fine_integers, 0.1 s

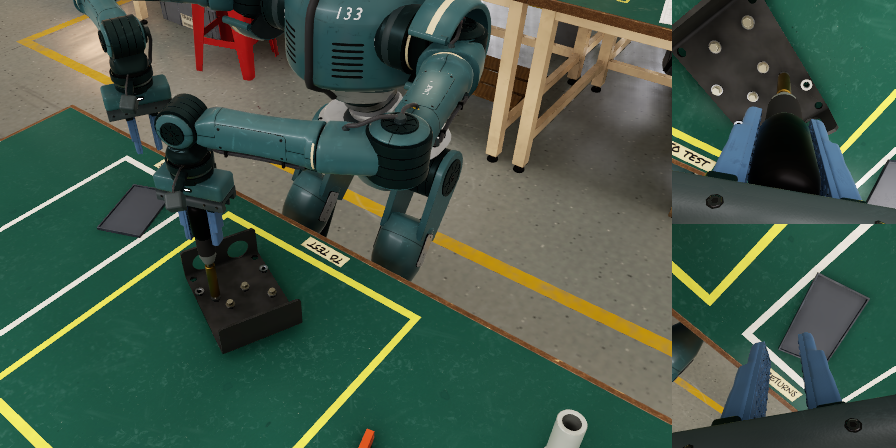R 386 -198 196, 0 -1 -100, 86 -50 0, 24. L 478 40 171, 0 -1 -100, 33 -94 1, 36. Base. Camera 961 697 867, -59 -47 -65, -62 79 -1
38608,-19758,19595,27177,15644,-95,2387,47808,4001,17057,30909,5300,19,3603,0,0,0

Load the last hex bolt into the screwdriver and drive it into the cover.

38644,-19756,19581,27180,15646,-103,2387,47793,4006,16498,30943,5298,-18,0,-1,9,0
